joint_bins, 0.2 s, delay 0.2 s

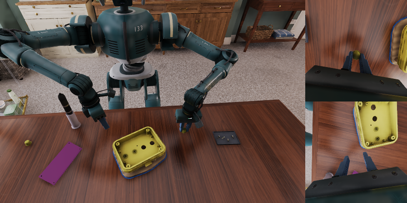R joints 108 37 -118 109 -76 60 -51, 430 -109 915, 0 19 -98, 90 42 8, 43. L joints 60 58 -77 108 74 -80 49, 415 259 812, 0 -5 -100, 0 -100 5, 21. Torso joints 375. Base. Camera 897 65 1462, -73 6 -68, 8 100 0

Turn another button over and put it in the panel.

118 146 144 129 155 113 112 99 126 132 146 128 167 142 116 34 128 128 128 128
